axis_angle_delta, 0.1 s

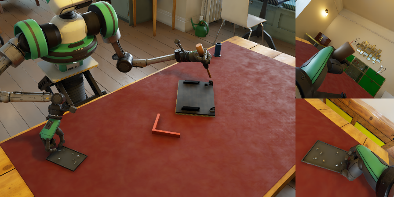R 432 -322 775, 21 7 -97, 27 -96 -1, 4, tips 17 33 106, 18 61 108, 6 43 74, -10 40 66, -22 40 59. L 547 497 972, 84 -54 4, -47 -78 -42, 0, tips 14 -47 121, 23 -44 123, 5 -46 123, -9 -34 66, -21 -35 66. Base. Camera 1409 -653 1720, -62 54 -58, 66 75 0

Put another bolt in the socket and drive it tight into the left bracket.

right position: -0.1 -0.1 0.0; rotation: -0.17 0.98 -0.11 0.1; gripper: 0.5; thumb: 0.0 0.0 0.0; index: 0.0 0.0 0.0; middle: 0.0 0.0 0.0; ring: 0.0 0.0 0.0; little: 0.0 0.0 0.0
left position: 0.0 0.0 0.0; rotation: 0.57 0.82 0.08 0.5; thumb: 0.3 -2.0 -1.0; index: -0.6 1.3 -0.7; middle: 0.0 1.1 -0.7; ring: 0.0 -0.3 -0.6; little: 0.0 -0.4 -0.7
base: 0.0 0.0 0.0
